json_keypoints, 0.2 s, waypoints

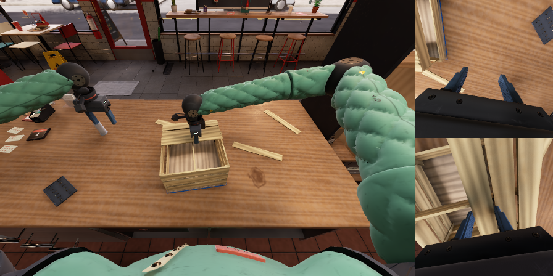R 639 60 963, 12 1 -99, 98 15 12, 45. L 643 467 1061, -1 0 -100, 0 100 0, 70. Base. Head 0 48. Camera 142 5 1516, 66 0 -75, 0 -100 0
{"right": {"points": [624.6, 58.9, 1081.7, 607.0, 55.7, 958.7, 670.4, 65.2, 966.3]}, "left": {"points": [643.7, 466.9, 1181.0, 642.9, 511.4, 1060.9, 643.3, 421.9, 1061.1]}, "base": [0.0, 0.0, 0.000], "head": [0.000, 0.838]}

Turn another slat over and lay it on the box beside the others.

{"right": {"points": [624.6, 58.2, 1075.7, 611.7, 56.3, 953.2, 665.7, 64.6, 959.8]}, "left": {"points": [643.0, 466.5, 1181.6, 642.2, 511.0, 1061.5, 642.6, 421.5, 1061.7]}, "base": [-0.6, 0.2, 0.000], "head": [0.000, 0.836]}
